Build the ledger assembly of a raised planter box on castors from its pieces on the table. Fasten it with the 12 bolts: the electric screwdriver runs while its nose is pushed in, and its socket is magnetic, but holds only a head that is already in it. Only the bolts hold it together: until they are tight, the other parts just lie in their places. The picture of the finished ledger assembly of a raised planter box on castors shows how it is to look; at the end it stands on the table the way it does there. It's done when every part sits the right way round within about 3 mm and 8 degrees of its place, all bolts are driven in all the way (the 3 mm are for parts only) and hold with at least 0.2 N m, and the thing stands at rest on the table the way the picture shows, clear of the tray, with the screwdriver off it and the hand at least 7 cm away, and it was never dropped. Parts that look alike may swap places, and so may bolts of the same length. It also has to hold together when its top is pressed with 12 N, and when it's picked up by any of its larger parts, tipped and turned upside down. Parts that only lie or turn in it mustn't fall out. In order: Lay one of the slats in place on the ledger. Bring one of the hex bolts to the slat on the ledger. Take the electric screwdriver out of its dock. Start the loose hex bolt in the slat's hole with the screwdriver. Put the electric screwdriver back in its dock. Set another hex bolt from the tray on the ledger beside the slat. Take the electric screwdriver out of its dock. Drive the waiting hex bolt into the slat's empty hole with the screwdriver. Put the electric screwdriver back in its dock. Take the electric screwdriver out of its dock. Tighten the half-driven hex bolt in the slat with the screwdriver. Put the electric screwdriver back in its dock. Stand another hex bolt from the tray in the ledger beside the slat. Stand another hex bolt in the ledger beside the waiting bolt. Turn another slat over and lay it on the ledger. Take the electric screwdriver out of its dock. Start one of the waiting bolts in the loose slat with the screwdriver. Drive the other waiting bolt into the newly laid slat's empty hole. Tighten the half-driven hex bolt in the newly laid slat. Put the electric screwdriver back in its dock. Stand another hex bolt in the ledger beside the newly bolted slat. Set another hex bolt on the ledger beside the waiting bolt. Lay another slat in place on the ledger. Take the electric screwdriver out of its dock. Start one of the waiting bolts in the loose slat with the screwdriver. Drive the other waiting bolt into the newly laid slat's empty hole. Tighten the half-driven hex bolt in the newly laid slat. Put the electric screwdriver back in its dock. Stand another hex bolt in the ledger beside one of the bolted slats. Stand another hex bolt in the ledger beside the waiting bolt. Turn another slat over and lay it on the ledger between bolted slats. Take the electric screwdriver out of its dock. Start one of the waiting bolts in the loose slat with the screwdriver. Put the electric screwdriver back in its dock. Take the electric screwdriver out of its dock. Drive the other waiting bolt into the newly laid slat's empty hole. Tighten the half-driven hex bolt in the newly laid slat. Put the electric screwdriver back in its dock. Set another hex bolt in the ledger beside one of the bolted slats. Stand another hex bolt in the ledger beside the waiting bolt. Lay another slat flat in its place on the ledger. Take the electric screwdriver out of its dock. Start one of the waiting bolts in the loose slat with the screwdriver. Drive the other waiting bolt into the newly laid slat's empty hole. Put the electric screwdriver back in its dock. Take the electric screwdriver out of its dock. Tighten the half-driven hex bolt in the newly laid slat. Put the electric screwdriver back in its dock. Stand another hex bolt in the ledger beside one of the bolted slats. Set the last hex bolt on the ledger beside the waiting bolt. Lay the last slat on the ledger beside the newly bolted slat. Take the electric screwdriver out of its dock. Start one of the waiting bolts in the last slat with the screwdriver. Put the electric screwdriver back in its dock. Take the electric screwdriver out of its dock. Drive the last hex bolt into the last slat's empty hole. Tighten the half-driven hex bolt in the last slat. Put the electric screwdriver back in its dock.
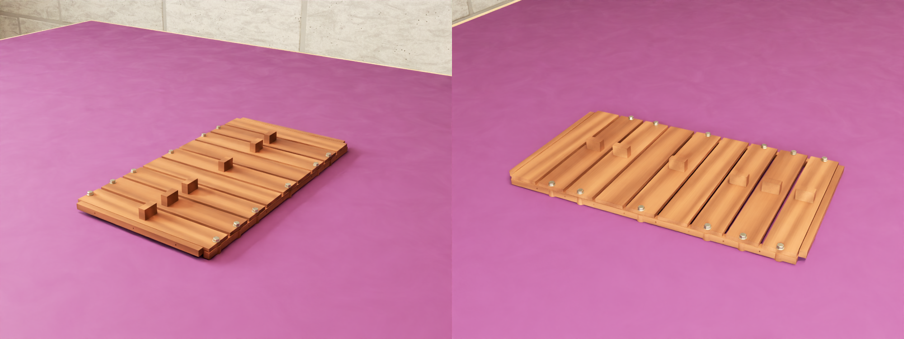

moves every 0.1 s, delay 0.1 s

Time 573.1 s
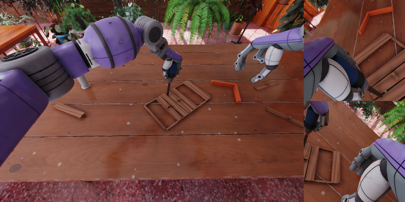C550 R577552331500600500478500598048t515515624i524578625m506578625r490540566e624538255 L523579362498600502414499449027t515474624i522431625m504433624r488436622e445534304 E499550

L501490501
L501488502
L501488502
L501490502
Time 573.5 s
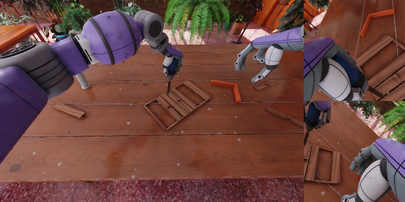C550 R577552331500600500478500598048t515515624i524578625m506578625r490540566e624538255 L524575363498600502414499449027t515474624i522431625m504433624r488436622e446533304 E499550

hold
L500497500
hold
hold
Lt504471490
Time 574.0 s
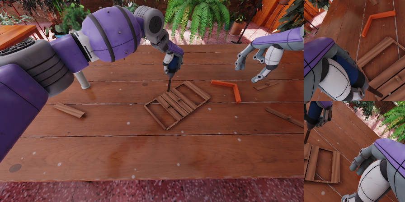C550 R577552331500600500478500598048t515515624i524578625m506578625r490540566e624538255 L524573363498600502414499449027t515474624i522431625m504433624r488436622e446531305 E499550

hold
L501497496
L504494491m501507497
L507493480
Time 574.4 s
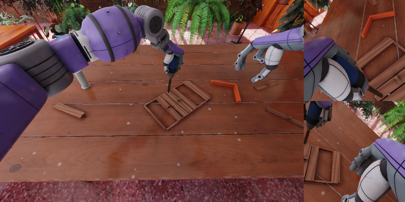C550 R577552331500600500478500598048t515515624i524578625m506578625r490540566e624538255 L524573363498600502414499449027t515474624i522431625m504433624r488436622e446531304 E499550

L511495467
L513499457e487498498
L514502453
L513502454t504471490
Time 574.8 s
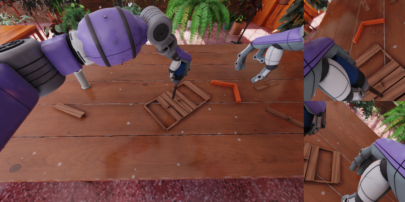C550 R577552331500600500478500598048t515515624i524578625m506578625r490540566e624538255 L529572348498600502414500449027t515474624i522431625m504433624r488436622e442531304 E499550

L513501455e497500500
L512500462
L510499470
L507499481
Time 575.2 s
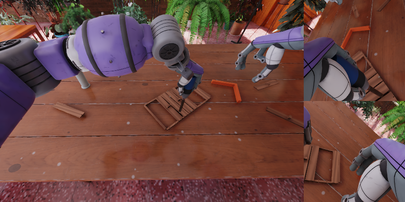C550 R577551330500600500478500598048t515515624i524578625m506578625r490540566e624538255 L534572330498600502414500449027t516474624i522431625m504433624r488436622e440530304 E499550

L502500492
hold
L500499500
hold
